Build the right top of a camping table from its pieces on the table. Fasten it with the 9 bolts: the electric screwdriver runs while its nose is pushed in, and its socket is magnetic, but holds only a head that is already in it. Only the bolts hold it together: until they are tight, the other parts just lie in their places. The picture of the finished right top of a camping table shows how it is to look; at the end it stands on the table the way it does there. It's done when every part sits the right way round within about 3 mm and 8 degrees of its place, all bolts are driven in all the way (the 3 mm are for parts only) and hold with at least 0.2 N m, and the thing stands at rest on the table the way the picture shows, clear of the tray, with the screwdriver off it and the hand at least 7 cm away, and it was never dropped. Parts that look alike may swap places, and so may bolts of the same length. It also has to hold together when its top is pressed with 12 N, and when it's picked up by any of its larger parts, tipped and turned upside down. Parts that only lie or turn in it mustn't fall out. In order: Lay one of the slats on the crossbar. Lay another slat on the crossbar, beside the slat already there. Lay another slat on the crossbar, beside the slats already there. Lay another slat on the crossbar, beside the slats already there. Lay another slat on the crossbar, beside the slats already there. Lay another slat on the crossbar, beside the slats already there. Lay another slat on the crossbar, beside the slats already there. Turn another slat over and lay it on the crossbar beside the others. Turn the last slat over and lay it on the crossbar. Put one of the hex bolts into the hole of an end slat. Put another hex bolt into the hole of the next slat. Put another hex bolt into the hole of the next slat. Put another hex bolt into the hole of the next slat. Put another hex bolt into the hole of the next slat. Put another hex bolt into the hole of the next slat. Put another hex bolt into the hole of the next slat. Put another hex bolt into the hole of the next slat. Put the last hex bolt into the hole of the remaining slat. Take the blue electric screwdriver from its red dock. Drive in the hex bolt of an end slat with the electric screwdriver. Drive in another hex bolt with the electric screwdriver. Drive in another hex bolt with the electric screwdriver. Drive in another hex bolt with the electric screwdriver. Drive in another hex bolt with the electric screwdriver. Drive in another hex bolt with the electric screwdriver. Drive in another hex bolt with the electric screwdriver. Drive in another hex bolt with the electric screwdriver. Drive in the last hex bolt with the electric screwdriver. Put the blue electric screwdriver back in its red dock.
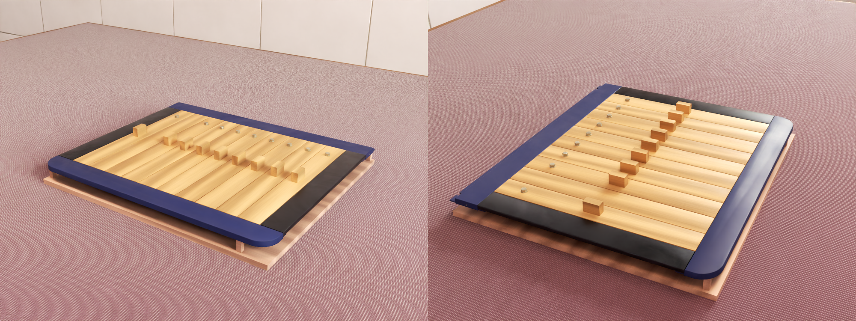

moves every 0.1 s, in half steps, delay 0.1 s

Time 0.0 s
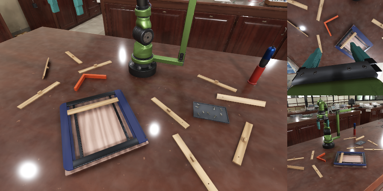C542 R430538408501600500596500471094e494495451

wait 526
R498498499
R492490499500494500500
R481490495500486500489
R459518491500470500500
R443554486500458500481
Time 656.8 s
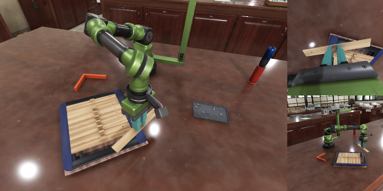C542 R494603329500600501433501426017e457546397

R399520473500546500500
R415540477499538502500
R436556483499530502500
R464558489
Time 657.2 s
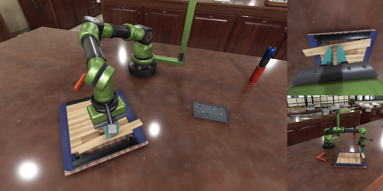C542 R473608324500600501412501452017e453550398

R487546495500506500500
R498524499e494520500
hold
hold
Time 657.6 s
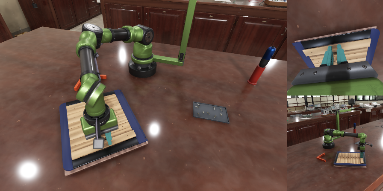C542 R469618322500600501409501459017e451556397

hold
hold
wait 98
R500502500504500501500
R502502501511500504500
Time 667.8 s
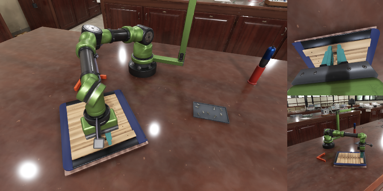C542 R469617322500600501409500459017e451556397

R502504501519502507500
R500504500523502506500
R500504500519500505500
R500502500509500503500
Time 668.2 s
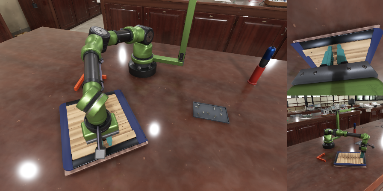C542 R469618322496599515408503460017e459556392

hold
R499500497
R499498497
R499500497
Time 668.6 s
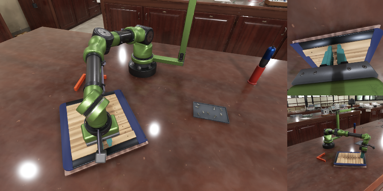C542 R469618322495598517408502460017e462556389

R497500497498500499500
R498504499492500497500
R498504499485500494500
R498504499481500493500
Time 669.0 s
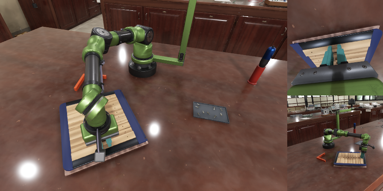C542 R468619322496599514408502460017e461556390

R499504502483500494500
R499504502486500497500
R501504503490500498500
hold
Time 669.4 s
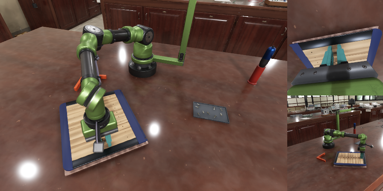C542 R468620322499600502409500460017e452556396

R500502500
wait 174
R502502501500500500514
R502502501500500500510
hold
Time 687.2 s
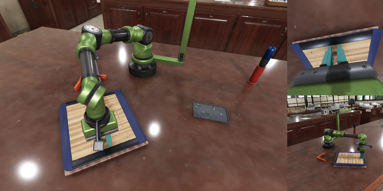C542 R468620322500600501409500460017e451556397

R500502500
hold
hold
R500488500
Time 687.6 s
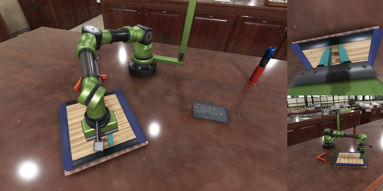C542 R468620322500600501409500460027e451557397

R501468498
R504446506500490500500e502474507
R514430520500472500500
R524436534500454500503
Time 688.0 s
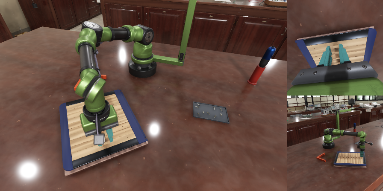C542 R469612323500600501411500455027e451553398

R534458542500440500500
R537478545500434500500e483476528
R538488548502432501500
R538492548502432501495
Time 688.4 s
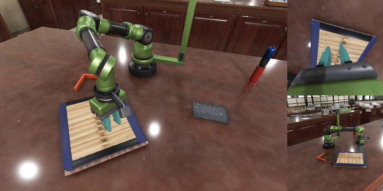C542 R476604332499600500439500421030e449545404

R540496549501432498500e485488522
R538498548501432498494
R538500548501432498504
R538500548500432500500e491492518
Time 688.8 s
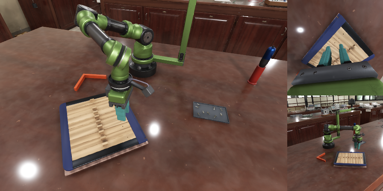C542 R484603342499600500485500401024e446542409

R537500550502432501500
R538500548502432501500
R536500547500432500500e493494512
R538500546501432498500
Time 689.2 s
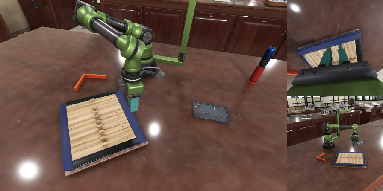C542 R492603353498600500535501406024e444539413

R538500546503432499503
R541498545500432500497e500494504
R542498543500432500500
R542500541502432501500
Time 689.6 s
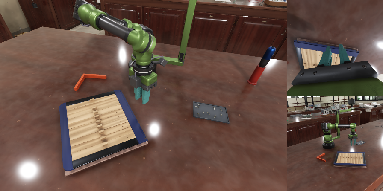C542 R500603363499600499576500435027e443538415

R546500538502432501500e508496490
R546498536501432498500
R547500534501432498500
R548500532500432500500e516498480
